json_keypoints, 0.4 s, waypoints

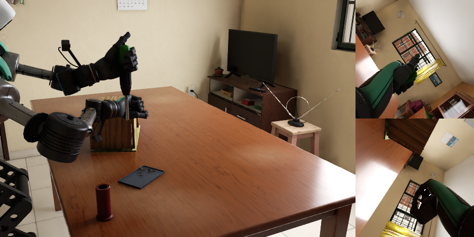R 575 -70 206, 94 -26 -21, 27 96 2, 0, tips 18 39 106, 19 52 108, 7 45 63, -10 43 56, -22 42 51. L 493 -219 443, 69 -68 25, -66 -73 -15, 0, tips 68 -94 79, 21 -38 83, 5 -29 72, -11 -30 72, -29 -44 76. Base. Camera 156 -1243 582, 39 87 -30, 91 -41 0
{"right": {"points": [461.2, -39.8, 230.4, 571.9, -80.1, 205.4, 577.2, -60.8, 205.9], "thumb": [17.6, 39.4, 106.0], "index": [19.5, 52.0, 107.6], "middle": [6.6, 44.7, 62.8], "ring": [-9.7, 43.0, 55.8], "little": [-21.6, 41.6, 50.9]}, "left": {"points": [410.7, -137.7, 412.9, 486.7, -226.5, 441.8, 500.0, -211.9, 444.9], "thumb": [67.5, -94.4, 78.6], "index": [21.2, -38.0, 83.0], "middle": [5.5, -29.1, 72.2], "ring": [-10.6, -30.1, 71.7], "little": [-28.6, -43.6, 75.7]}, "base": [0.0, 0.0, 0.000]}

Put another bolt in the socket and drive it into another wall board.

{"right": {"points": [462.2, -39.3, 232.2, 574.7, -76.8, 211.2, 579.4, -57.4, 211.3], "thumb": [18.2, 42.8, 103.5], "index": [20.2, 47.5, 104.9], "middle": [6.6, 44.6, 63.1], "ring": [-9.8, 43.2, 55.7], "little": [-21.2, 41.5, 51.0]}, "left": {"points": [409.7, -138.6, 412.9, 486.4, -227.2, 440.4, 499.6, -212.5, 443.5], "thumb": [64.0, -95.6, 79.8], "index": [21.3, -37.1, 80.1], "middle": [5.5, -31.0, 67.6], "ring": [-10.6, -30.7, 68.5], "little": [-28.7, -43.3, 74.7]}, "base": [0.0, 0.1, 0.000]}
